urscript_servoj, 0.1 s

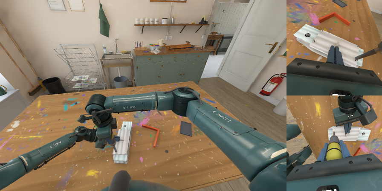R joints 79 -1 -90 85 -102 90 -6, 401 88 963, 2 -2 -100, 100 3 2, 34. L joints 46 37 -75 72 -56 45 -90, 477 80 818, 4 -83 -56, -100 -5 -1, 3. Torso joints 461. Base. Camera 113 -17 1404, 79 -14 -60, -18 -98 0
servoj([1.3816, -0.0115, -1.5698, 1.4771, -1.7730, 1.5750, -0.1127]) # right
rq_move(176) # right
servoj([0.7983, 0.6429, -1.3172, 1.2533, -0.9791, 0.7866, -1.5706]) # left
rq_move(249) # left
set_torso([0.461])
set_base([0.000, 0.000, 0.0000])

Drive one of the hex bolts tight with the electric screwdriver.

servoj([1.3709, -0.0053, -1.5679, 1.4800, -1.7690, 1.5605, -0.1219]) # right
rq_move(255) # right
servoj([0.7991, 0.6364, -1.3304, 1.2409, -0.9919, 0.7857, -1.5630]) # left
rq_move(240) # left
set_base([0.000, 0.000, 0.0001])
